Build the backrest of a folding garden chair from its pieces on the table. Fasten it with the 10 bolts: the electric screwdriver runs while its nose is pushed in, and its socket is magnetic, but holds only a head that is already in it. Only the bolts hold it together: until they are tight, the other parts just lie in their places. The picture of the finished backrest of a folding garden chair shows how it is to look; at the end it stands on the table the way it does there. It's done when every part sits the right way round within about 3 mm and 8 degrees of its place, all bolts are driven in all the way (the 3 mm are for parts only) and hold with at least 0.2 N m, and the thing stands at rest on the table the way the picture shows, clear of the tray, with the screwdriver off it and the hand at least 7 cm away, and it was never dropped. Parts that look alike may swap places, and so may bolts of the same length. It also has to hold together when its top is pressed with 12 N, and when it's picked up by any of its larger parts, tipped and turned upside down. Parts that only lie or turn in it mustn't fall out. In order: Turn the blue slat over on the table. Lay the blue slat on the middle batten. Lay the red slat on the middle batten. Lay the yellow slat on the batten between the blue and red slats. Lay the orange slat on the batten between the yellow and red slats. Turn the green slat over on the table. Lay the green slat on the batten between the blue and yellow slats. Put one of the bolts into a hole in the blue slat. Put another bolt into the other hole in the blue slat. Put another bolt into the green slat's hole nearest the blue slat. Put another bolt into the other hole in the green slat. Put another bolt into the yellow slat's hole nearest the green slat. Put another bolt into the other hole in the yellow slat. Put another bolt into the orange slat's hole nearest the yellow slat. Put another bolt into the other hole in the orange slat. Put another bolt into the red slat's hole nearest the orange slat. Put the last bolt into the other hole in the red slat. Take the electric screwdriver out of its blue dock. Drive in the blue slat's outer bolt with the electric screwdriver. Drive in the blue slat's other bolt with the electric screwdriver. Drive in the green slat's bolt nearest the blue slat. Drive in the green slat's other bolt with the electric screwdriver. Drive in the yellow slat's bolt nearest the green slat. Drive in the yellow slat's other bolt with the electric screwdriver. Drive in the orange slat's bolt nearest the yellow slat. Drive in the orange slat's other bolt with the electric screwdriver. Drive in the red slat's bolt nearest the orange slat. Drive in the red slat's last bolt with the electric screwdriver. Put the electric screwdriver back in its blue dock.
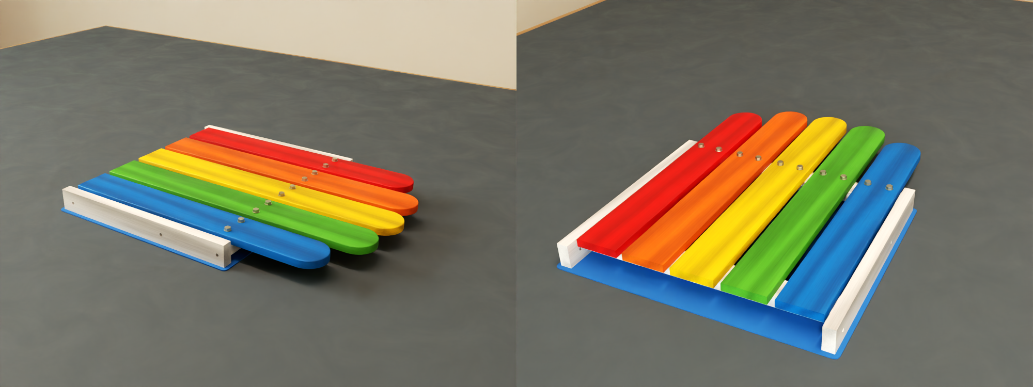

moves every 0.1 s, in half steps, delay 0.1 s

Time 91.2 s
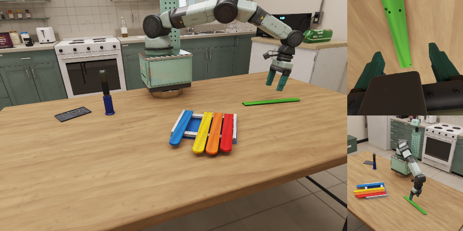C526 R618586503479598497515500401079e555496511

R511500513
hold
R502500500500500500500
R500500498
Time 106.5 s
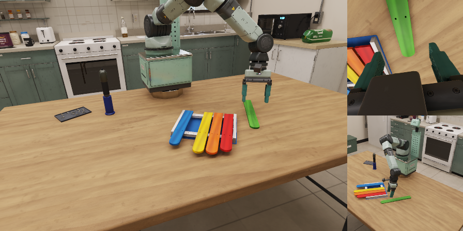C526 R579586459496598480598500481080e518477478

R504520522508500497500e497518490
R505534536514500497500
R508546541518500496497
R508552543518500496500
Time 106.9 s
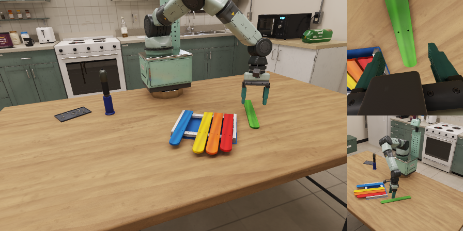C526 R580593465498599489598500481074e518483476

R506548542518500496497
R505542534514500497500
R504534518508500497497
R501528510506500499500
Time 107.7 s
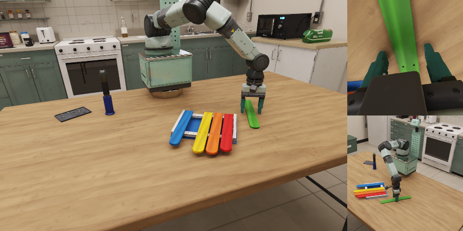C526 R581605473500600500598500481062e520492473

R500502500500500500497
hold
R500500500500500500497
hold
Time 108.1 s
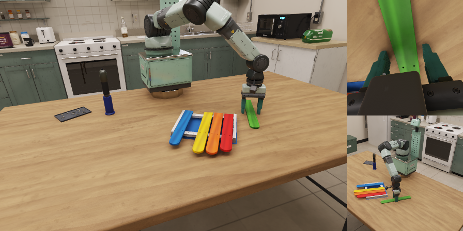C526 R581606473500600500598500481056e520493473

R500500500500500500497
R500500500500500500460
R500500500500500500460
R500500500500500500461
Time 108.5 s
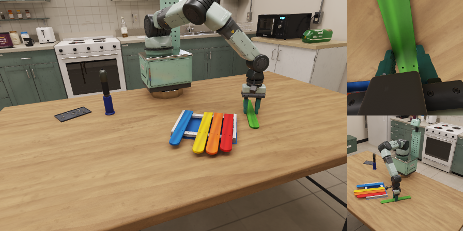C526 R581606473500600500598500481037e520493473

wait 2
R498492498
R496482496
R485470491
R471460487500502500500
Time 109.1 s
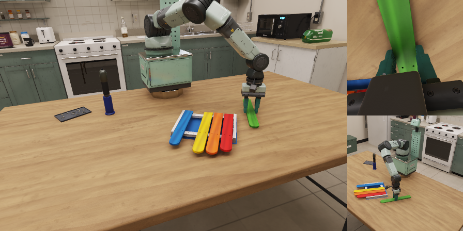C526 R579602472500600500598500481037e518489473

R456454476e450462484
R443456463
R430468454502502500500
R424482453
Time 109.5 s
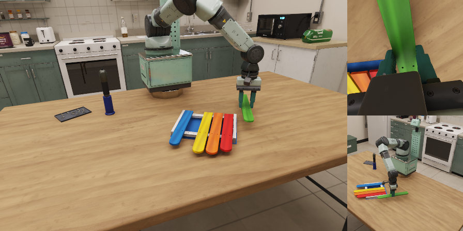C526 R569594466500600500598499480037e505481469

R422490455500502502500
R422494455500504502500
R418496453
R413498449500502500500e427494488
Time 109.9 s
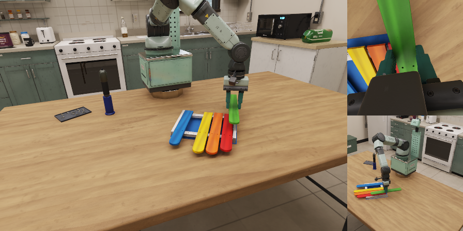C526 R552592455500600500597500478037e491477467

R415500449500502500500
R418502453500502500500
R420502453500504500500
R417502451
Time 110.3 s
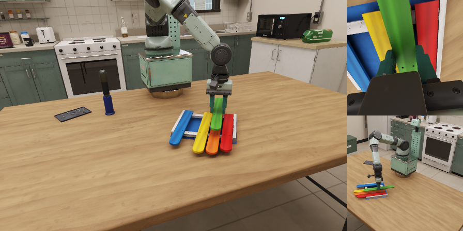C526 R533592444500600500597500476037e476477465

R420502453
R424504455498502500500e440510499
R434512462
R449522472500502500500
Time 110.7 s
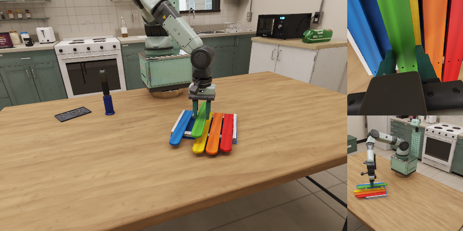C526 R516593434500600499597500474037e463479465

R471524485
R487522493
R496516496
R500512498
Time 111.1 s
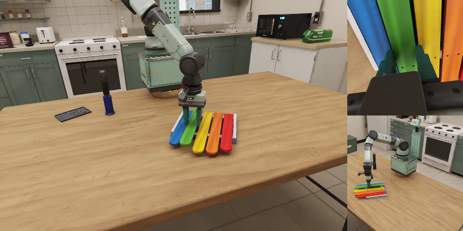C526 R510598431500600500597500474037e461482464

hold
R500502500
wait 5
R500500500
R500502498
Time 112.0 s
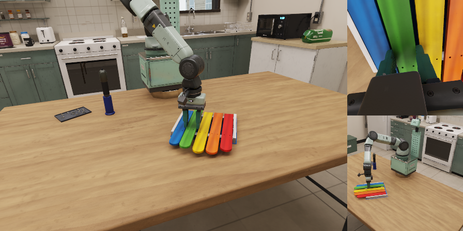C526 R510599431500600500597500474037e462483464

R502504498
R502504500
hold
R500502500500500500514
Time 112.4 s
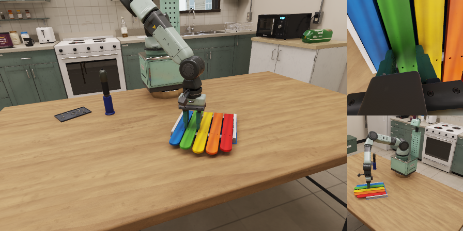C526 R510600431500600500597500474037e462484463

R500502500500500500509
hold
hold
hold
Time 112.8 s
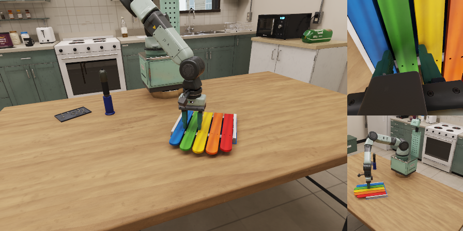C526 R510600431500600500597500474046e462484463

R500494500
R500488500
R500486500
R500488502
R500492502
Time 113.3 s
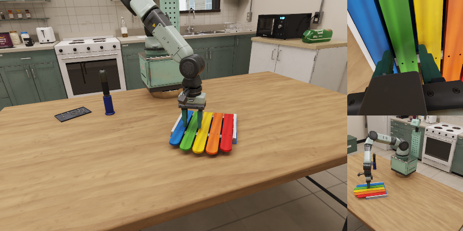C526 R510597431500600500597500474046e462482464

hold
hold
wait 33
R498500498500500500504
R492490497500504500500
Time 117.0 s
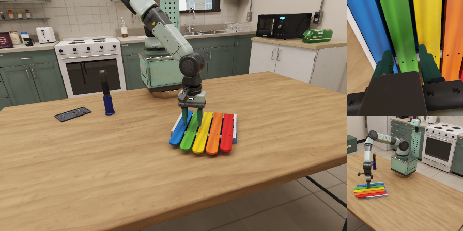C526 R510597431500600500597500474046e461482464

R485480493500508500505
R472476482500514500500
R458480474498520500506
R441488469498526500500
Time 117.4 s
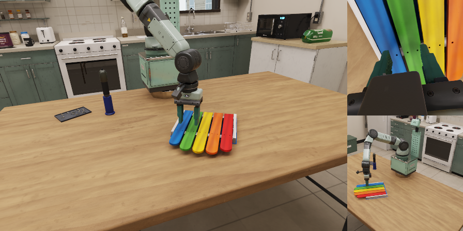C526 R504592427500600499593500464057e457478466

R427494466498532502505
R421496467498536502500
R423496471498534500506e459502510
R417496471498536500500
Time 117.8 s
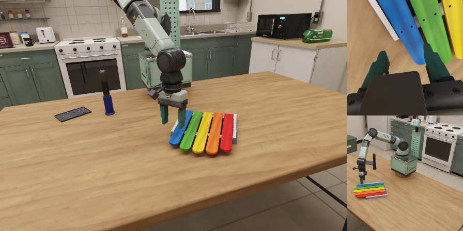C526 R487591420499600498581500441068e449478468

R420496477498536502506
R418496483498536502500
R421498487498534502506
R421498491498534502500
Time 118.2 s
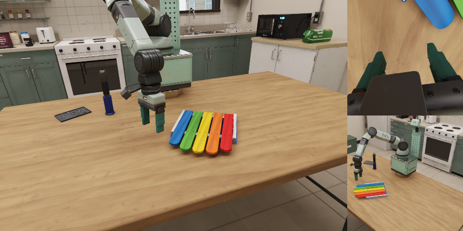C526 R470590416497600497562500422080e442477471

R417498493498536502505
R421498497500536502500
R428498500500534502505e471502515
R426494503498536502500
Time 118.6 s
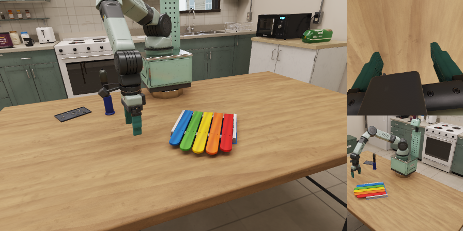C526 R452590415495600498539500408090e435477474

R426492507498536502503
R425494513500536502500
R423500519500536502500
R424500521500534504500
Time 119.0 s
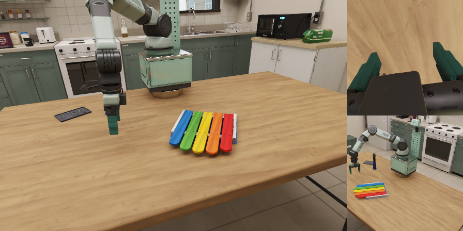C526 R433589418493600499508500400093e430475478

R422500525500534504500
R428498526500536502500
R432498528500536502500
R432496530500536502500
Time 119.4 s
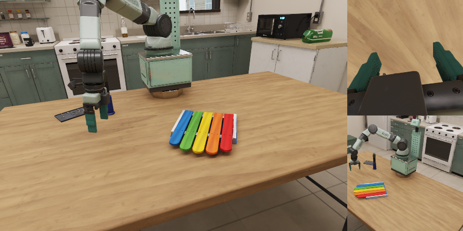C526 R419589423491600501484500401093e424474482

R435496532500534502500e472496523
R433496538500534502500
R435496542502534502500
R440496545502536502500
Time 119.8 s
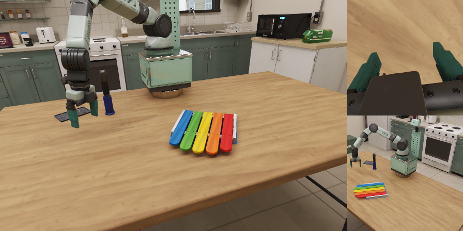C526 R404588431491599504458500409093e418473487

R444496549502536504500
R450494553502534502500
R451494557500534502500
R451496561500534502500
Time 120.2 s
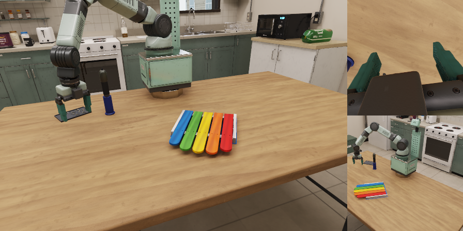C526 R391587445490599508433499426093e415470493

R447496565502536502500
R452496567502536502500
R456494566502534502500
R460494570502534500500e481488536
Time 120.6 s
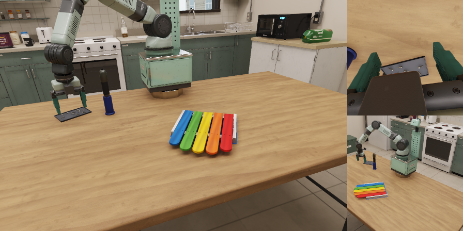C526 R382586457492599511417499444093e411466499

R462496574502536500500
R468498575502536502500
R472500573504536502500
R474498575504536500500
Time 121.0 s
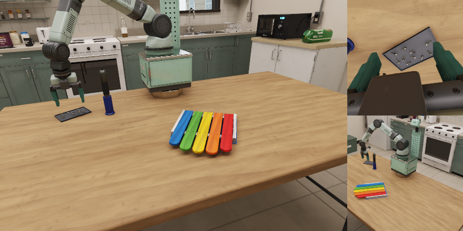C526 R375585474495599515405500469093e408463507

R475496577502534500500
R478496568502530500500
R481496558502526500500e487494531
R488498541502518500500
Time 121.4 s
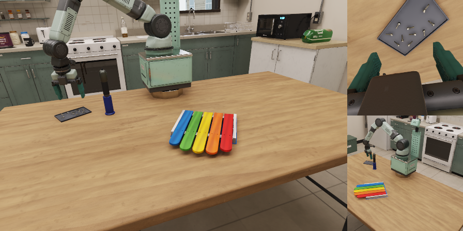C526 R370584489499599517400500493093e405461514

R493500529502512500500
R495500512500506500500
R498500504
R500500500
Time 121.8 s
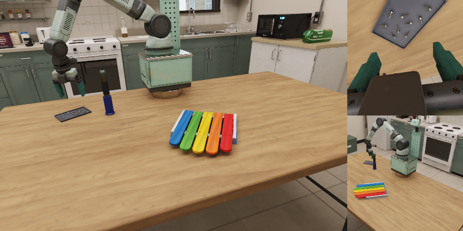C526 R368584493500599517400500498093e404461516

hold
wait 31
R500500500500500500480
R500506500494500501500
R502512498486502501460
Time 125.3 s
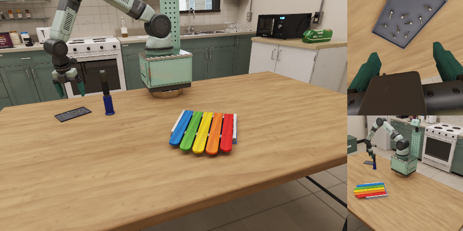C526 R368584493500599517400500498082e404461517

R506518495478502500465
R507524493470502499460
R508528495466502499471
R508530497466502499479
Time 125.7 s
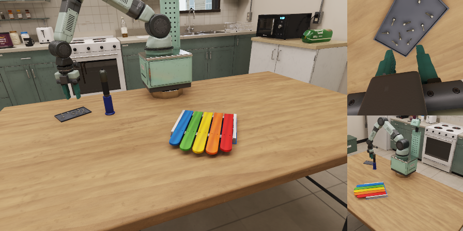C526 R370590492500600495400500500017e400462526

R508530499464502499500
R506528499464502501500
R506524497468502501500
R506520495474502500500
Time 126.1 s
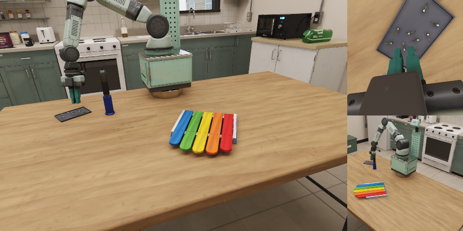C526 R371595492499596472400500502010e392469544

R504514496480502500500
R502508496488500499500
R500504498494500501500
hold
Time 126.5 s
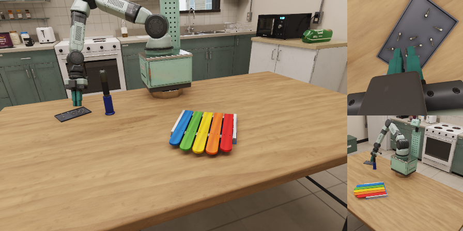C526 R371598490499592460400500502010e389474552

hold
hold
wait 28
R502502502494500501500
R502504502486500499500
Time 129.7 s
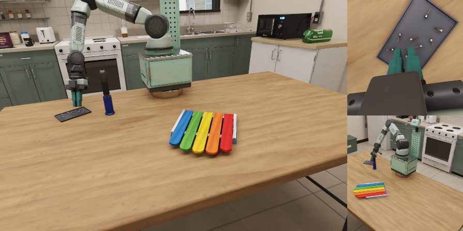C526 R372598490499591459400500502010e389475554

R500506500480500500500
R500506500476500500500
R502504500472500500500
R500502500468500501500
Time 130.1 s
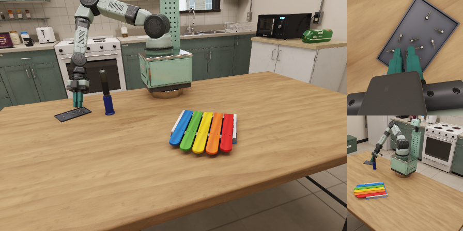C526 R372599491499584446400500502010e387486572

R500504500466500501500
R498506500466500501500
R498506500470500501500
R500506502474500500500
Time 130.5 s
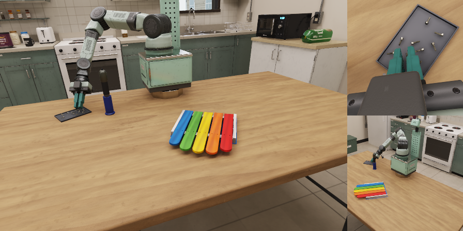C526 R372600491499568427400500502010e393510595

R500506500480500500500
R500506500486500501500
R500508500494500501500
R500508500
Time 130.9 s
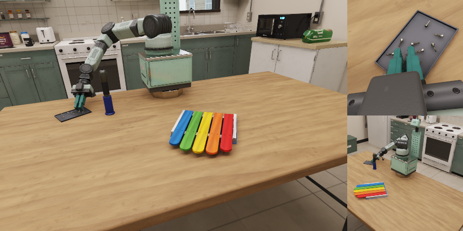C526 R372601491498558418400500502010e398523602

R500506500
R502506500
hold
hold
